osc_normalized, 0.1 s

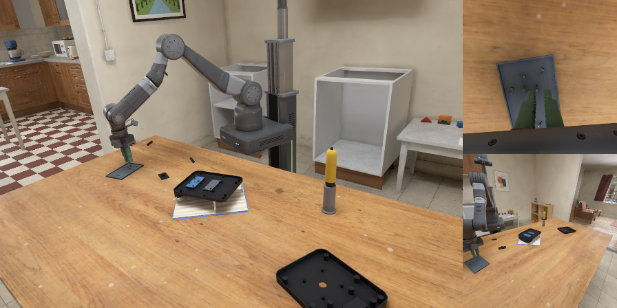R 659 -108 56, -8 -1 -100, -47 88 3, 11. Base. Camera 930 1305 630, -46 -79 -40, -85 53 -8

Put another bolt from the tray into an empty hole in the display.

[0.003, -0.007, -0.007, -0.008, 0.001, -0.002, 0.80, 0.000, 0.000, 0.000]
